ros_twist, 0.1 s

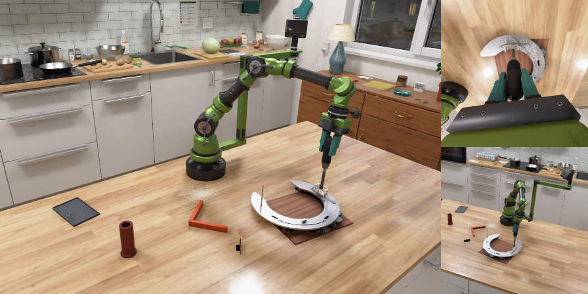R 439 203 221, -1 -15 -99, 100 -2 -1, 31. Camera 1101 -796 747, -71 56 -42, 61 79 3

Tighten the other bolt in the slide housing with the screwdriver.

twist: {linear: {x: 0.000, y: 0.000, z: -0.004}, angular: {x: 0.00, y: 0.00, z: 0.00}}
gripper: {position: 0.000}
